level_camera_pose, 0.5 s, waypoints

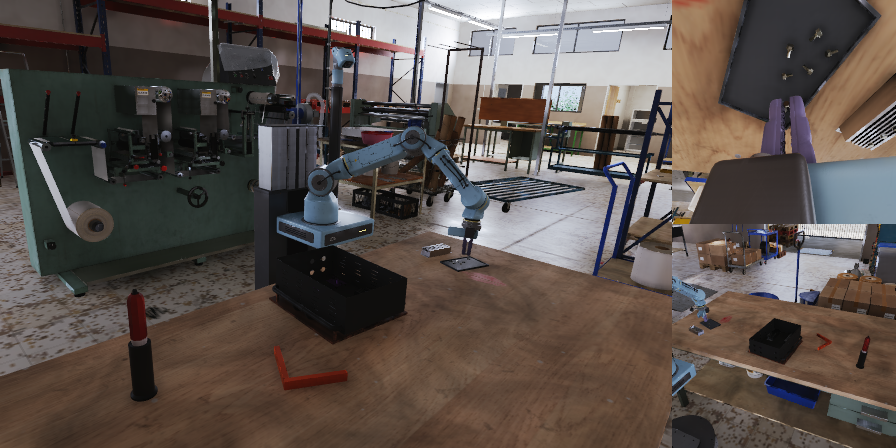R 507 518 1496, -5 99 -11, -93 -1 37, 6. Base. Camera 559, 1 28 96, 100 -4 0
R627629624495599489407499537006 B500500500

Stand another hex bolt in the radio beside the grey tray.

R608627634478595479428499570004
